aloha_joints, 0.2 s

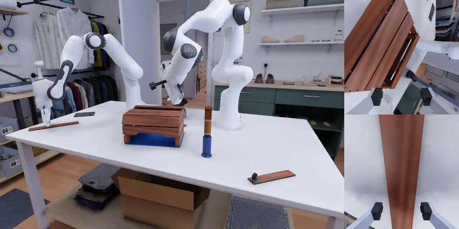R joints -36 36 -3 117 4 28 -3, 516 -731 31, 0 0 -100, 63 77 0, 62. L joints 19 1 -2 129 44 76 -40, 454 101 280, -46 -56 -69, -40 -56 73, 62. Camera 1372 523 468, -88 -38 -29, -39 92 -1
[0.337, 0.013, -0.027, 2.256, 0.775, 1.328, -0.705, 0.77, -0.624, 0.627, -0.055, 2.040, 0.073, 0.482, -0.045, 0.77]

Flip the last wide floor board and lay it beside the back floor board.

[0.337, 0.014, -0.027, 2.256, 0.775, 1.328, -0.705, 0.77, -0.624, 0.652, -0.053, 2.032, 0.076, 0.463, -0.045, 0.77]
